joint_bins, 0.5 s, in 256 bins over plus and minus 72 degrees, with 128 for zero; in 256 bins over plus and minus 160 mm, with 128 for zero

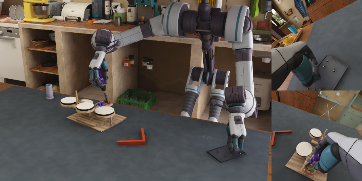R joints 46 66 -8 120 60 -80 46, 641 -399 954, -6 21 -98, 98 -17 -10, 24, tips 21 35 153, 34 78 154, 9 82 154. L joints 46 13 0 108 -3 -90 28, 753 330 789, 4 -2 -100, -88 -47 -3, 0, tips 24 -45 133, 27 -72 135, 8 -54 93. Torso joints 420. Base. Camera 2017 472 1547, -84 -41 -37, -44 90 0

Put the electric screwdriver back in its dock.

128 128 128 128 128 128 128 21 128 129 128 128 128 128 128 127 128 128 128 128 128 128 128 128 0 128 128 128 128 128 128 128 128 128 128 128 128 128
